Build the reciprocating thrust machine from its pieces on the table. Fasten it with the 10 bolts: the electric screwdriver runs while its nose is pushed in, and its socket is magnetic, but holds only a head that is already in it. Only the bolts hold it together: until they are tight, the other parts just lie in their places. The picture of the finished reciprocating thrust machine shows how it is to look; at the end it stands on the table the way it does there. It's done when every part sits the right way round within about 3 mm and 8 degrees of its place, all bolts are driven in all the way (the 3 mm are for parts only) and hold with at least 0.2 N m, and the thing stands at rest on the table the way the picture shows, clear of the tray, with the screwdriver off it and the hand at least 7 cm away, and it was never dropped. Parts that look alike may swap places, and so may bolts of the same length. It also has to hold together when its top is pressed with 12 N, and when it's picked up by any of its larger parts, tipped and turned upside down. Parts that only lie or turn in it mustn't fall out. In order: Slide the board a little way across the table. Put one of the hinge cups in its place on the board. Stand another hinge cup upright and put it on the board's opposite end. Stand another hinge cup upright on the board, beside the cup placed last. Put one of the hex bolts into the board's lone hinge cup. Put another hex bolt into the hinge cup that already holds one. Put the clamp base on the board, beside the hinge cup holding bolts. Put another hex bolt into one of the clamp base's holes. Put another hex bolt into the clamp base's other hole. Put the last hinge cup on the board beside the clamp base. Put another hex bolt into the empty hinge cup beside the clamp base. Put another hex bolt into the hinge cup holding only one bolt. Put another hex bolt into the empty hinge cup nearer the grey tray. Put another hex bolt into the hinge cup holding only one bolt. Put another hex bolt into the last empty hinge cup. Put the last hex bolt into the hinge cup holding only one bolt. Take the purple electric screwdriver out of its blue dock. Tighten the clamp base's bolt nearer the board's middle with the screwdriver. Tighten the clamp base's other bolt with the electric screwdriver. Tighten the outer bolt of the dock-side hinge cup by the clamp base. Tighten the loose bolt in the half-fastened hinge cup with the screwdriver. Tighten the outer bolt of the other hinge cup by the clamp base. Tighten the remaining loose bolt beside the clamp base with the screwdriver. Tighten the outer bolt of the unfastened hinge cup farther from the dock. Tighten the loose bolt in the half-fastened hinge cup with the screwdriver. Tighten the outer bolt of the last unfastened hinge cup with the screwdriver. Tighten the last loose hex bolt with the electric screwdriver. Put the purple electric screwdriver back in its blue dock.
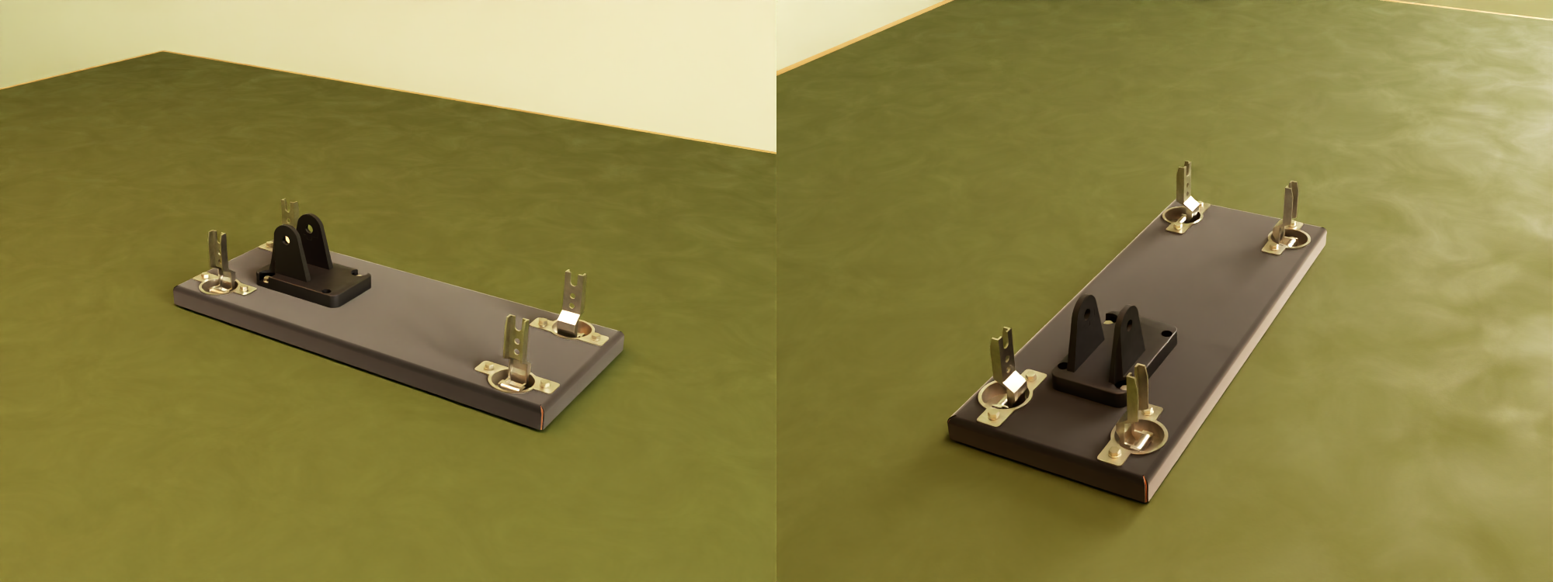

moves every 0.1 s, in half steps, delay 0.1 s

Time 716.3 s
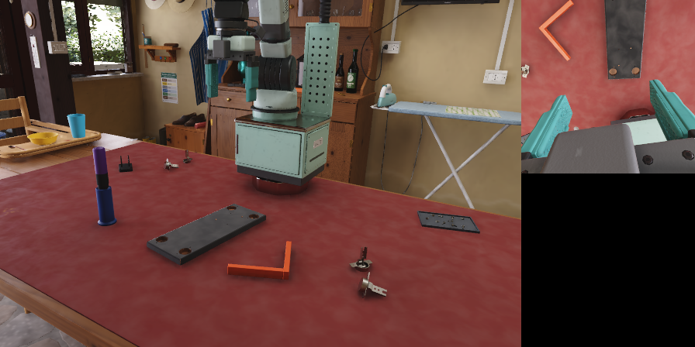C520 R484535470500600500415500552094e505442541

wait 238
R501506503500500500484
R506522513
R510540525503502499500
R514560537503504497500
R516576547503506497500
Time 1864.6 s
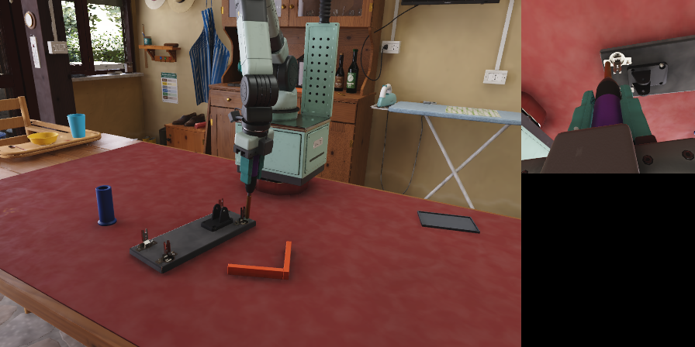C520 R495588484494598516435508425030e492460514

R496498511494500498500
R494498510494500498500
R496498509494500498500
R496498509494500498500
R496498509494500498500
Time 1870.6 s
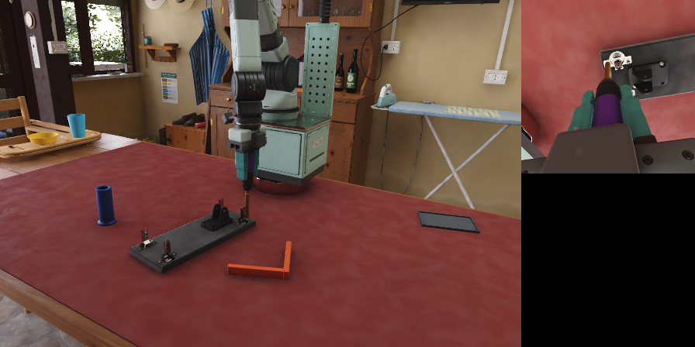C520 R493589489500600500435500424030e489455522

hold
hold
R500506500
hold
hold
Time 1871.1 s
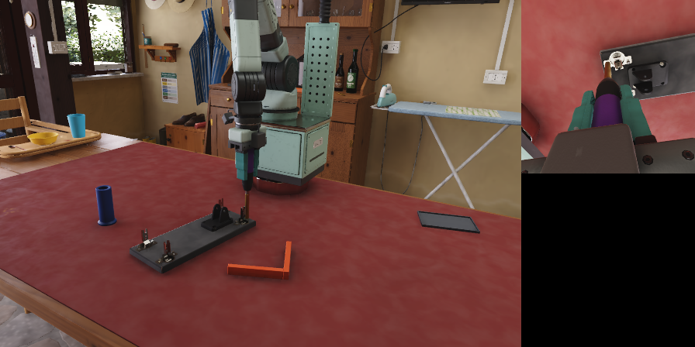C520 R493589489500600500435500424030e489455521

hold
hold
hold
R500506500
hold
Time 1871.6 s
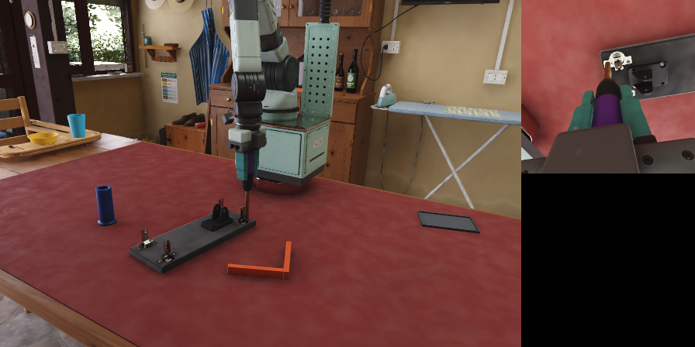C520 R493589489500600500435500424030e489455521

hold
hold
hold
R500506500
hold
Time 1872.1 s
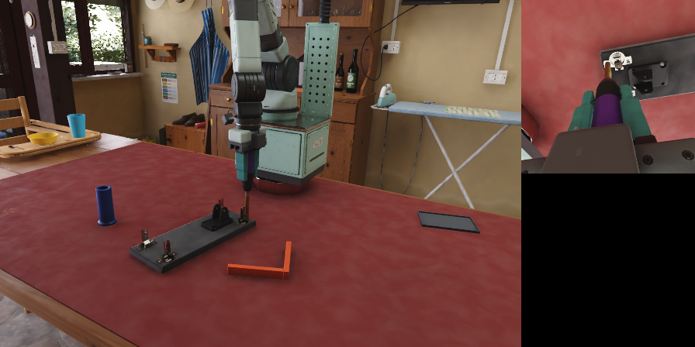C520 R493589489500600500435500424030e489456521

hold
hold
hold
hold
hold
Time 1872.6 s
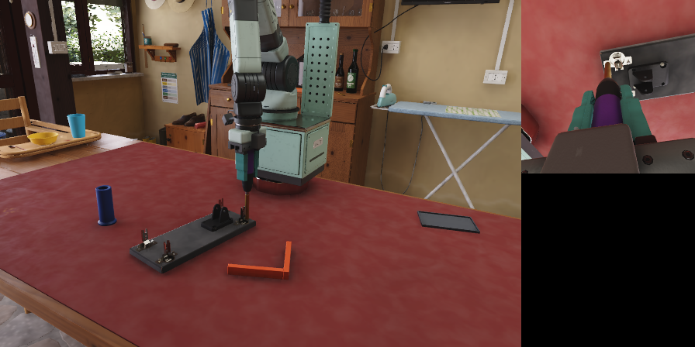C520 R493589489500600500435500424030e489456521

hold
hold
hold
hold
hold
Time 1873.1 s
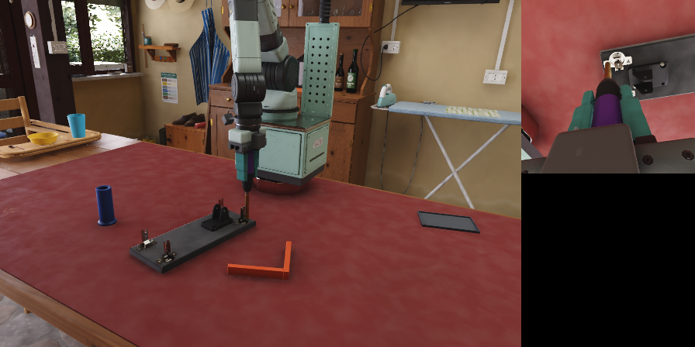C520 R493589489500600500435500424030e489456521

hold
hold
R503504499502500505500
R513502494506500513500
R521500491509500521500
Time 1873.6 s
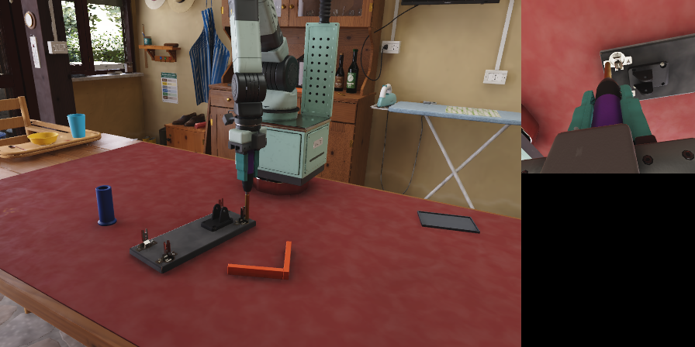C520 R493589489499600501435500424030e490456520

R528502487512500526500
R528506487513500528500
R528508487513500528500
R526508488510500525500
R520506493507500520500
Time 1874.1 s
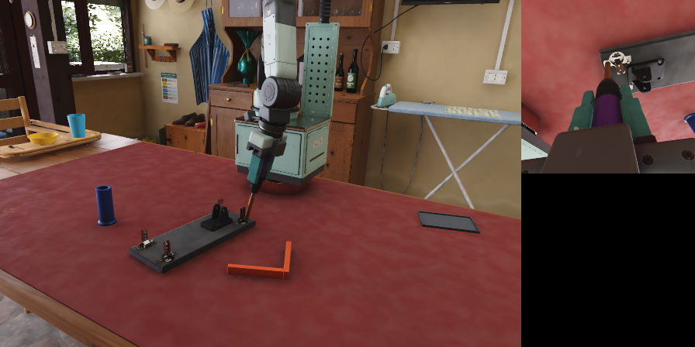C520 R500590486475596511436493423030e511458512

R513502494506500513500
R506496496
R502488501498500499500
R497480501496500494500
R495480502497500492500
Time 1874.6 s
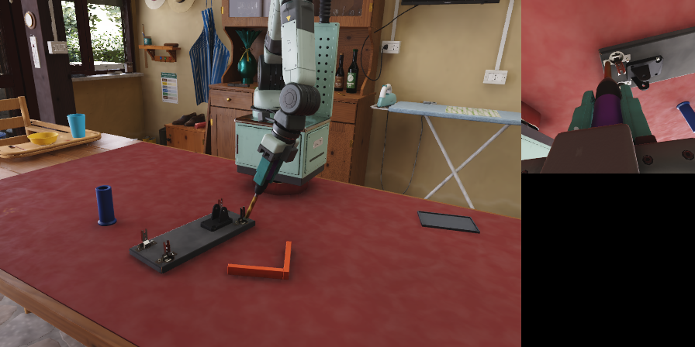C520 R503590485466593515437489423030e518461509

R497488501498500495500
hold
hold
hold
R500498500
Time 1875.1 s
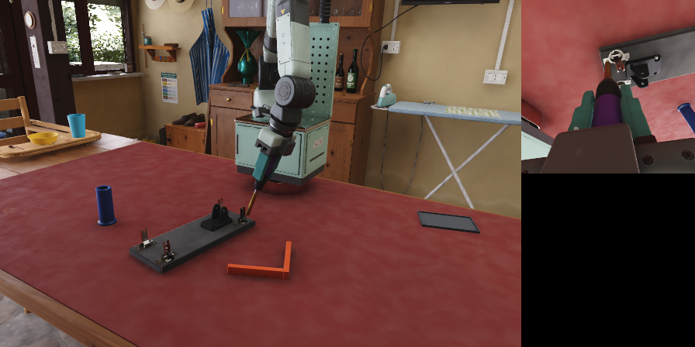C520 R502587485470594513437490423030e515458512

hold
hold
hold
hold
hold
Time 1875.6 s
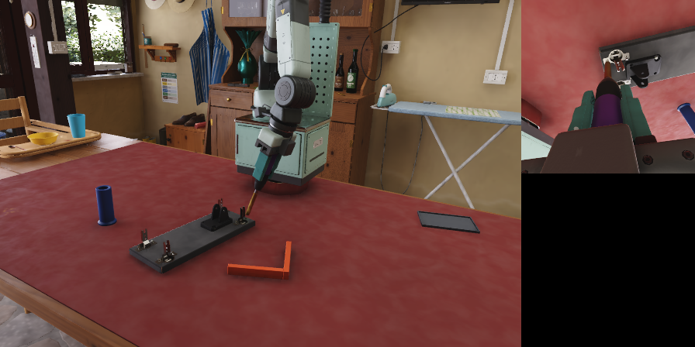C520 R502587485470594513437490423030e515458512

hold
hold
hold
R500496500501500498500
R494486504499500491500
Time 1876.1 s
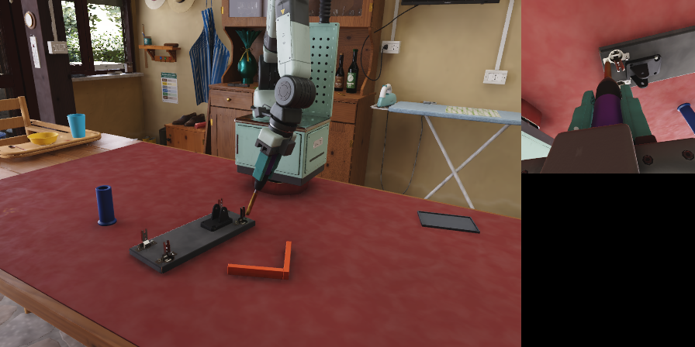C520 R502587485470594513437490423030e515458512

R485474507496500483500
R477460510490500477500
R472450511487500472500
R466448506486500469500
R463456497487500472500
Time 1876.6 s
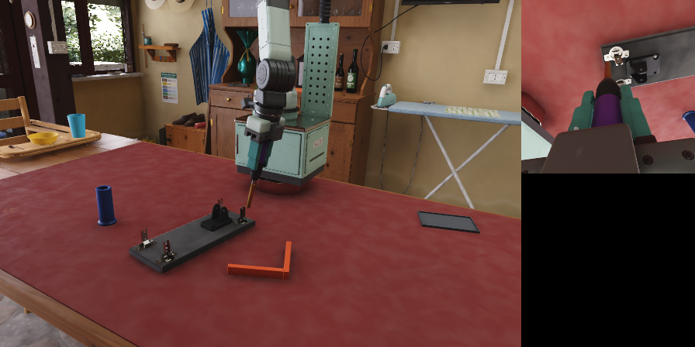C520 R497578487489599506435497424030e500449528

R458472480492500482500
R458492465497500492500
R469516469
R481530482
R492530493
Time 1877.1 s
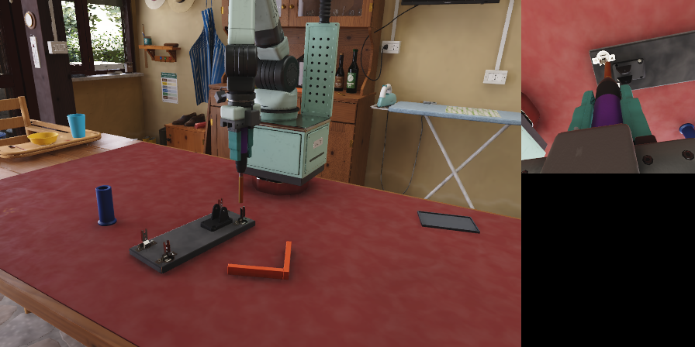C520 R488576481500600501435501424030e490451528

R499522497
R500514500
R500508500
R502504501
hold
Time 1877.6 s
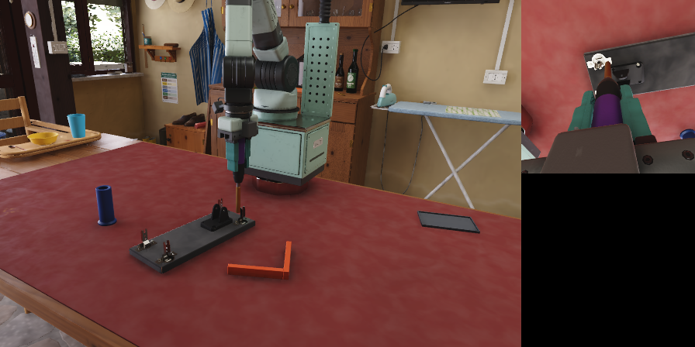C520 R487580481500600500435500424030e489453525

R500500500
hold
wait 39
R497500501498500499500
R494502504497500497500
R493502506496500494500
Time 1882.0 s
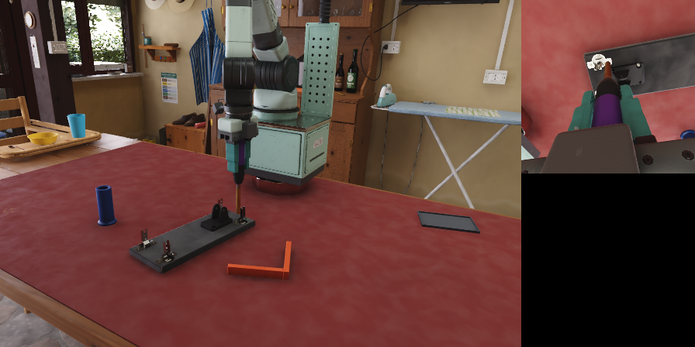C520 R487581481501600500435500424030e488453525

R493502506496500494500
R493502506496500494500
R492502505496500494500
R492502505498500495500
R492502505498500495500
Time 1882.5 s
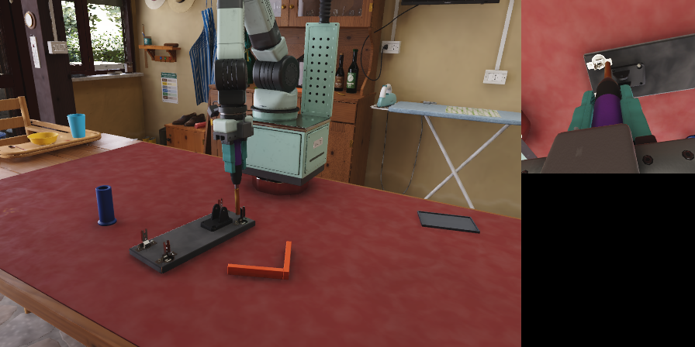C520 R485582482506600496435501424030e484454527

R493502506495500496500
R493504506495500496500
R492504505496500494500
R492502505496500494500
R493502506496500494500
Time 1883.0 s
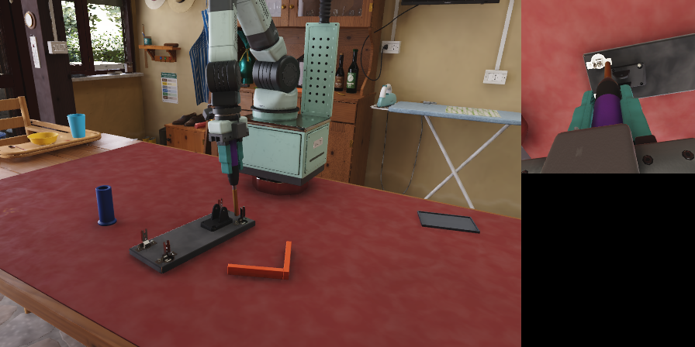C520 R483583484510599493435501424030e478455530

R493504506498500495500
R493504506498500495500
R494504504496500494500
R494504504
R494506504497500497500
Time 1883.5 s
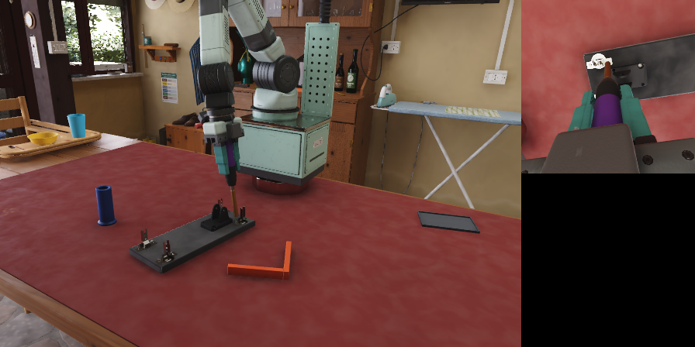C520 R482584485515598490435502424030e472456533

R495508502497500497500
R497508501
R500506500
R500506500
R500506500
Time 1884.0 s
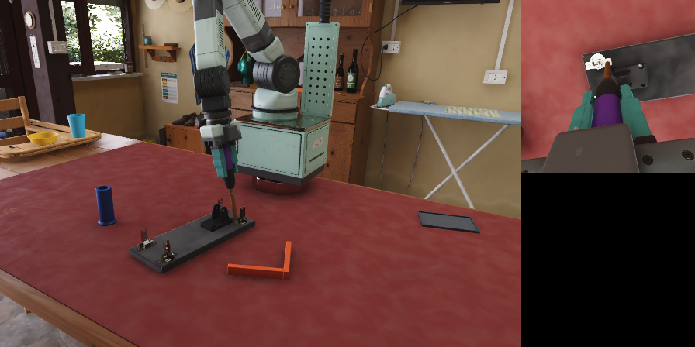C520 R481586486517598488435502424030e469458533

R501504498
R501504498
hold
R497502501
hold
